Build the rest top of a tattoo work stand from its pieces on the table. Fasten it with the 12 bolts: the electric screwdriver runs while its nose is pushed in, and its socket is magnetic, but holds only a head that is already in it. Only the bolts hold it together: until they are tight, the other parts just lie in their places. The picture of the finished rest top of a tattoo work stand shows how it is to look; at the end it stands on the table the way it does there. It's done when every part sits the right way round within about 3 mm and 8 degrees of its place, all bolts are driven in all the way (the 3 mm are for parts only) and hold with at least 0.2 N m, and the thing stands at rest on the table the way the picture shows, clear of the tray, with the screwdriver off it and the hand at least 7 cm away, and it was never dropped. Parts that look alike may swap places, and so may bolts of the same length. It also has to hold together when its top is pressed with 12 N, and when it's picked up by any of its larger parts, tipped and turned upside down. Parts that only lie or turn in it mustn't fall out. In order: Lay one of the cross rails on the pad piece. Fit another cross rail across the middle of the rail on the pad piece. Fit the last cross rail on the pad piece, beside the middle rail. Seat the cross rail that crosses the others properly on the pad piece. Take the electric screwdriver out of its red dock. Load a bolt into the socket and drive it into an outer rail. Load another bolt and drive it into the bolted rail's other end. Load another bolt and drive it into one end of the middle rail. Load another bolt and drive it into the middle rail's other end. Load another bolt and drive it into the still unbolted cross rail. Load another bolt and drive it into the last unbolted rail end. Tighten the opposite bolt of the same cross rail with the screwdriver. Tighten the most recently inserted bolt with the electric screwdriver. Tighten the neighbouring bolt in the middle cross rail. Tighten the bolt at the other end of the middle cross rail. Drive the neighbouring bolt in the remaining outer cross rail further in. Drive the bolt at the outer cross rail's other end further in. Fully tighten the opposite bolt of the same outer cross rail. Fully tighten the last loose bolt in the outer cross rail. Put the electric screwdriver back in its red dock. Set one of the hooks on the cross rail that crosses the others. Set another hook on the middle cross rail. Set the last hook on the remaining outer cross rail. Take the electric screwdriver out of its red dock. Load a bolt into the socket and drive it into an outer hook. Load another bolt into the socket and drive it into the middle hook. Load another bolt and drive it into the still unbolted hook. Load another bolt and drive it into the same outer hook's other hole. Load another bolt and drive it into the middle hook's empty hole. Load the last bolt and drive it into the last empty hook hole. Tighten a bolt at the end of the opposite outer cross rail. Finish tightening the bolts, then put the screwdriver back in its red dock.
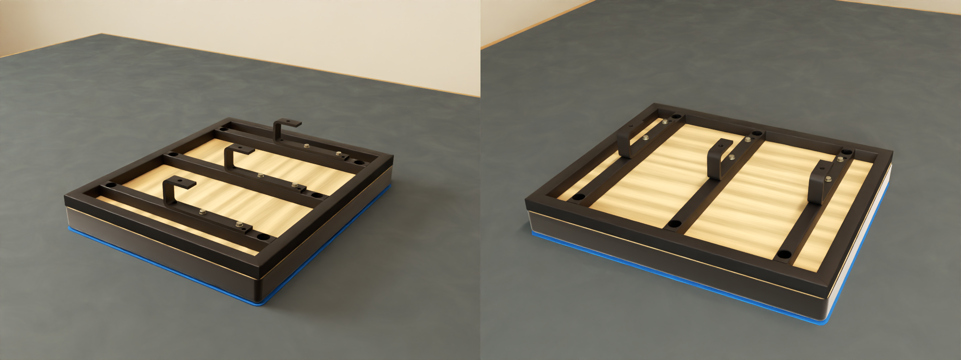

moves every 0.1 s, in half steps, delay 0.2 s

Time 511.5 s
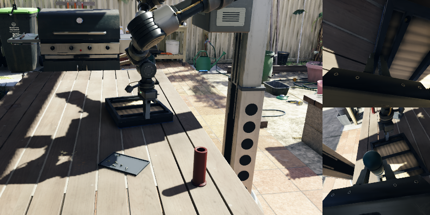C520 R487585633523563426405500470036e477506737 L486626568500600500464500593013e489527514

hold
hold
hold
hold
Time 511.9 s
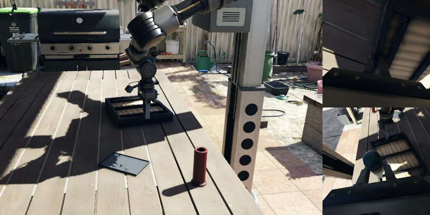C520 R487587634523563426405500470036e477507737 L486626568500600500464500593013e489527514

hold
hold
hold
hold
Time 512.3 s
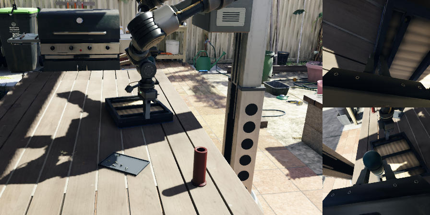C520 R487587634523563426405500470036e477506737 L486626568500600500464500593013e489527514

R500500500
R500502500
hold
R500504500
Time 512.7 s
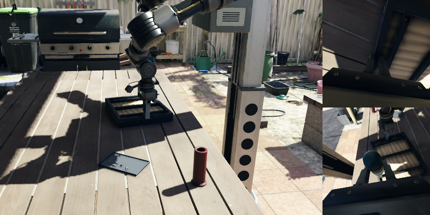C520 R487587634523563426405500470036e477506737 L486626568500600500464500593013e489527514

hold
hold
hold
hold
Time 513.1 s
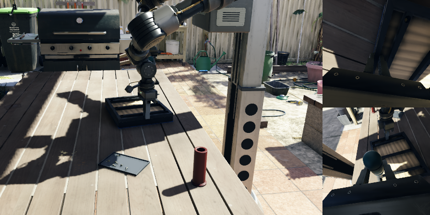C520 R487587634523563426405500470036e477507737 L486626568500600500464500593013e489527514

hold
hold
hold
hold
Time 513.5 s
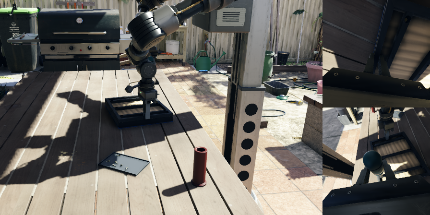C520 R487587634523563426405500470036e477507737 L486626568500600500464500593013e489527514

R500500500
R500498500
hold
hold
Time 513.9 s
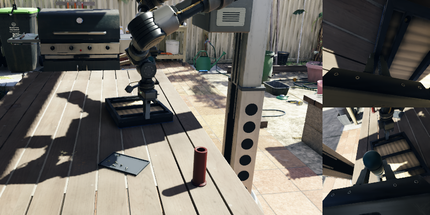C520 R487587634523563426405500470036e477507737 L486626568500600500464500593013e489527514

hold
hold
hold
hold
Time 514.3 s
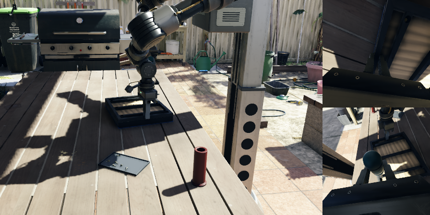C520 R487587634523563426405500470036e477507737 L486626568500600500464500593013e489527514

hold
hold
hold
hold
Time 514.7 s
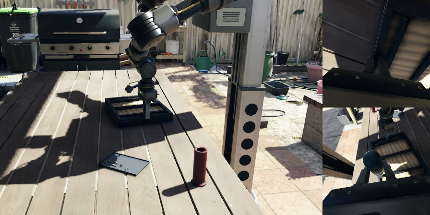C520 R487587634523563426405500470036e477507737 L486626568500600500464500593013e489527514

R500498500500498500500
R502494500500490502500
R502490500500486502500
hold
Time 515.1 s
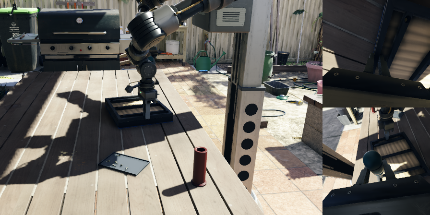C520 R487587634524563426405500469036e476506736 L486626568500600500464500593013e489527514

R500492500500496500500
hold
hold
hold
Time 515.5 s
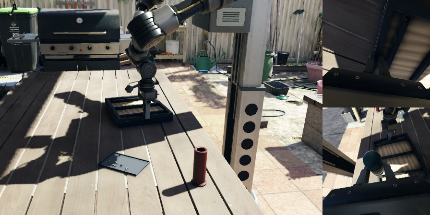C520 R487586633528563428407500463036e475505735 L486626568500600500464500593013e489527514

R502502500
R502514500
R500520500500502500500
R500502500
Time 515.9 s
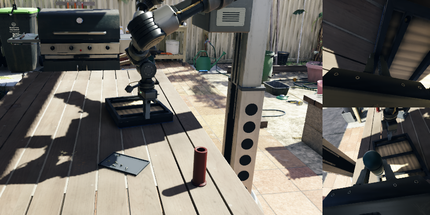C520 R488586634528563428407500463036e475505735 L486626568500600500464500593013e489527514

R500486500498502500500
R500486500
R500492500500502500500
R500496500500502500500
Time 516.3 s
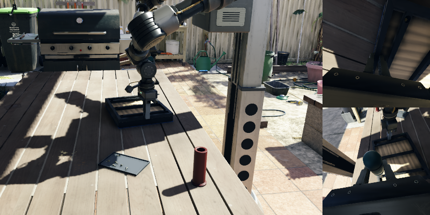C520 R488586634528563428407500464036e476506735 L486626568500600500464500593013e489527514

hold
hold
hold
hold
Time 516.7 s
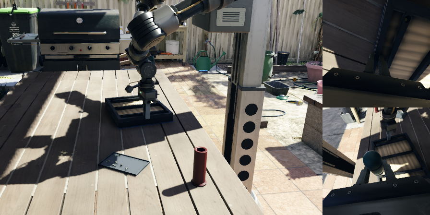C520 R487586633527563427406500465036e476505736 L486626568500600500464500593013e489527514

R500502500
R500514500
R502516500498502500500
R500500500
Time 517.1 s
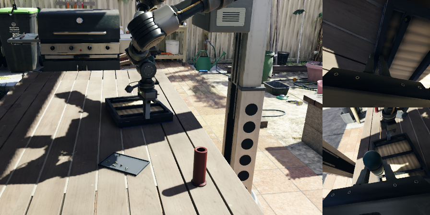C520 R487586633527563427406500465036e476506735 L486626568500600500464500593013e489527514

R500486500
R500486500500502500500
hold
R502496500500502500500
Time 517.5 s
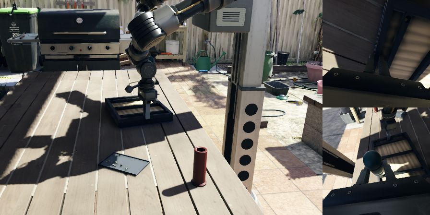C520 R487587634527563427406500466036e476506736 L486626568500600500464500593013e489527514

hold
hold
hold
hold
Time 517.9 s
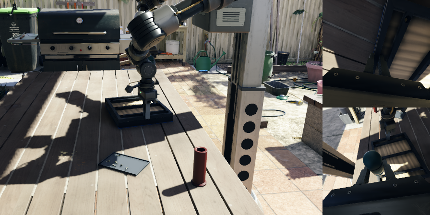C520 R487586633526563427406500467036e476506736 L486626568500600500464500593013e489527514

R500502502
R500514502
R500516500500502500500
R500498500
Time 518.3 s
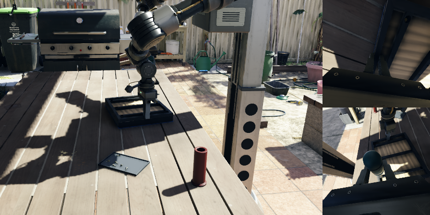C520 R487586633525563427406500467036e476506736 L486626568500600500464500593013e489527514

R500486500
R502488500500502502500
hold
R500496502498502500500
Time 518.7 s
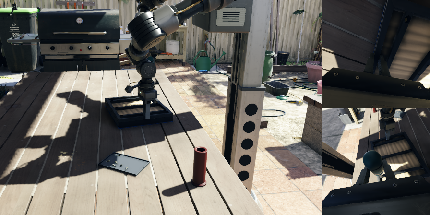C520 R487586633525563427405500468036e477506737 L486626568501600500464500593013e489527514

hold
hold
hold
R502498500
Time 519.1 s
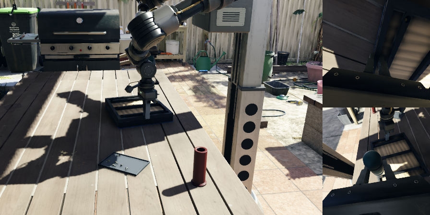C520 R487586634524563426405500469036e477506737 L486626568501600500464500593013e489527514

R502504500
R502516500500502500500
R500516500
R500498500
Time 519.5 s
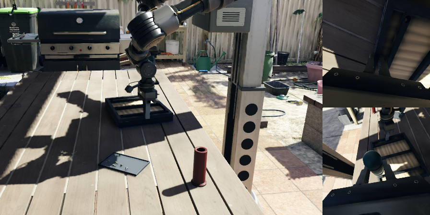C520 R487586634524563426405500469036e477507737 L486625568501600500464500593013e489527514

R500484500500502500500
hold
R500490500
hold
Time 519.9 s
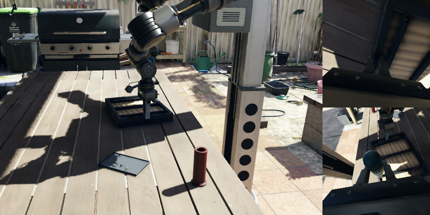C520 R487587634523563426404500470036e477507737 L486626568500600500464500593013e489527514

hold
hold
hold
hold
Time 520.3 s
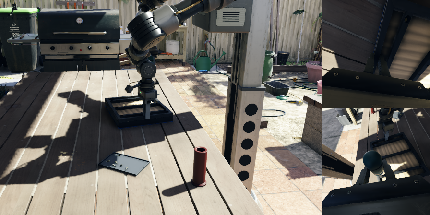C520 R487586634523563426404500471036e477507738 L486626568501600500464500593013e489527514

R502502500e498498498
R502516500500502500500
R500518500
R500498500498502500500
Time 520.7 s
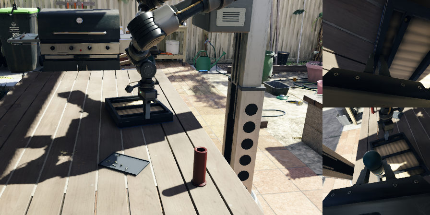C520 R487586634523563426404500471036e477507737 L486625568501600500464500593013e489527514

R500484500498502500500
R500486500
R500490500500502500500
hold
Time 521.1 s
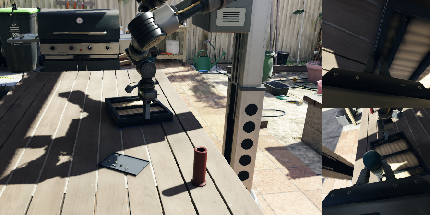C520 R487587634522563425404500472036e478507738 L486626568501600500464500593013e489527514

hold
hold
hold
hold
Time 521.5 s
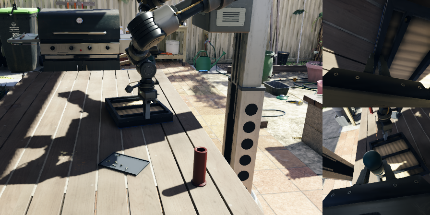C520 R487586633521563425404500473036e478507738 L486625568501600500464500593013e489527514

R502504500
R502518500500502500500
hold
R500496502
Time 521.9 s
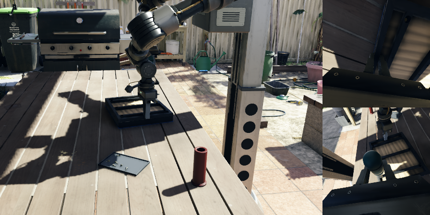C520 R487586633521563425404500473036e478508738 L486625568501600500464500593013e489527514

R500484502498502500500
hold
R500492500500502500500
hold
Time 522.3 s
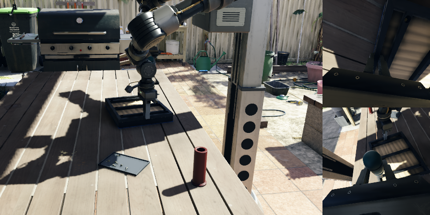C520 R487586634520563425403500474036e479508739 L486626568501600500464500593013e489527514

hold
hold
hold
hold
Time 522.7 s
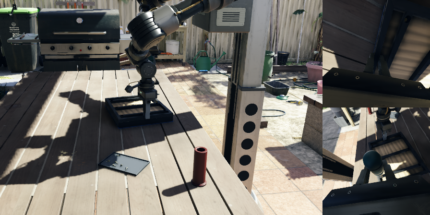C520 R487586634519563425403500475036e478507739 L486625568501600500464500593013e489527514

R502502500
R502514500500502500500
R500516500
R500498500
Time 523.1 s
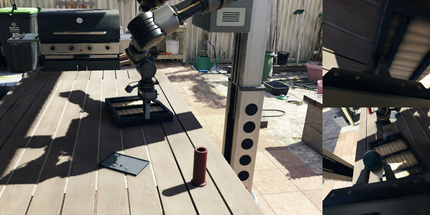C520 R487586633519563425403500475036e478508738 L486625568501600500464500593013e489527514

R500486500500502500500e498488502
R502488500
R500490500
R500496502500502500500
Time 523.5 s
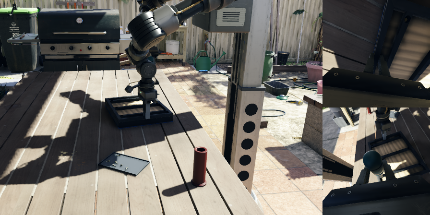C520 R487587634519563425403500476036e479508739 L486626568501600501464500593013e489527514

hold
hold
hold
hold
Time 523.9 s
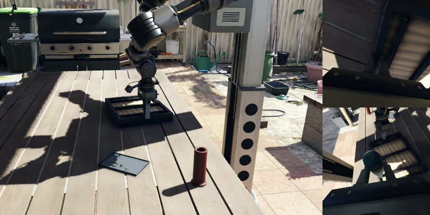C520 R487586634518563425403500477036e479507739 L486625568501600500464500593013e489527514

R502498500498494500500
R502498500498480500500
R502496500500472500500
R502496500500480500500
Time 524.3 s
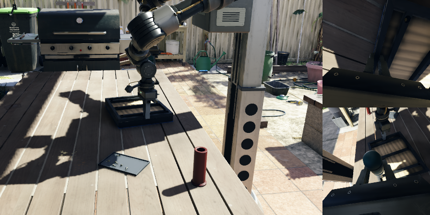C520 R487586634519563425403500476036e478507739 L486625568501600500464500593013e489527514

hold
hold
hold
hold
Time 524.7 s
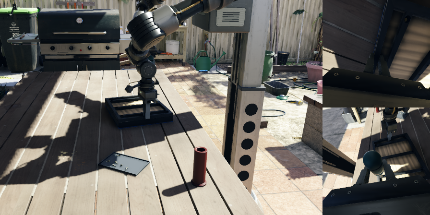C520 R487585633528563428407500464036e476505735 L486625568501600500464500593013e489527514

R500506500
R500518502
R500518502500502500500
R500498502
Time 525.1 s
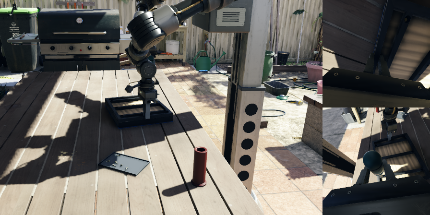C520 R487586634528563428407500464036e476506735 L486625568501600500464500593013e489527514

R502486500500502502500
R502488500500502502500
R500492500500502500500
hold
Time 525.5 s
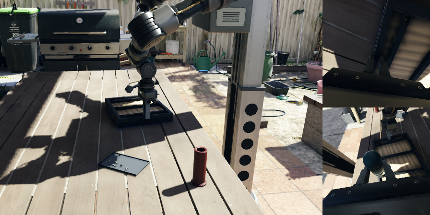C520 R487586634527563427406500465036e476506736 L486626568500600500464500593013e489527514

hold
hold
hold
hold
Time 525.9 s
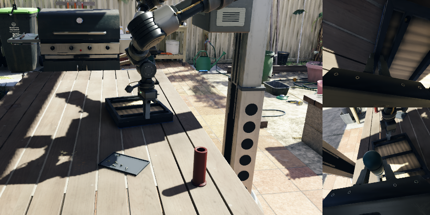C520 R487586634527563427406500466036e476506736 L486625568500600500464500593013e489527514

R500504500
R502518500500502500500
R502518500
R500496500
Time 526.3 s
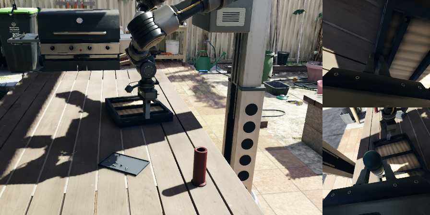C520 R487586634527563427406500466036e476507736 L486625568500600500464500593013e489527514

R500484500500502500500
R500486500
R502490502500502500500
R502496502
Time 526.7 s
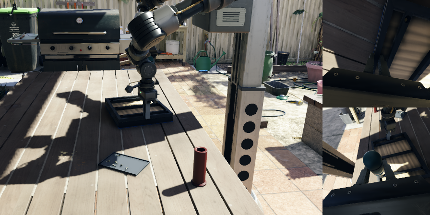C520 R487586633525563427406500467036e477506737 L486626568500600500464500593013e489527514

hold
hold
hold
hold
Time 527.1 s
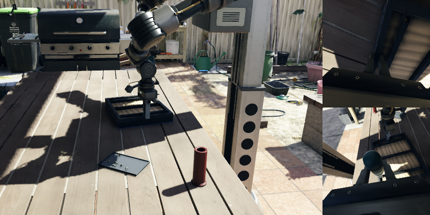C520 R487585634525563427405500468036e477506737 L486625568500600500464500593013e489527514

R500504500e498498496
R500518500
R500520500500502500500
R500498502
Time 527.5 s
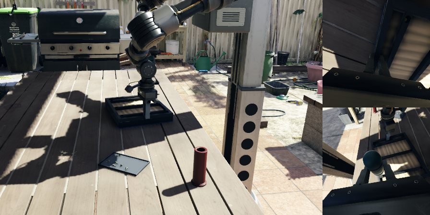C520 R487586634525563427405500468036e476507736 L486625568500600500464500593013e489526514

R500484502500504500500
R500486500
R500492500500502500500
hold
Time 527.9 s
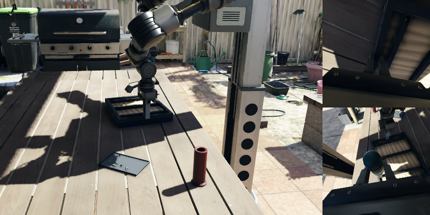C520 R487586634524563426405500469036e477506737 L486626568500600500464500593013e489526514

hold
R502496500
hold
hold
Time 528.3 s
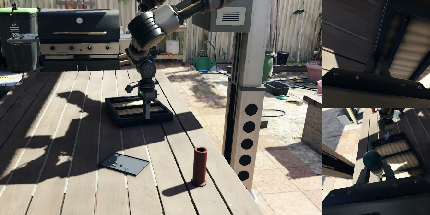C520 R487586634524563426405500470036e477506737 L486625568500600500464500593013e489526514

R500502500
R500516500
R500520500500502500500
R502500500
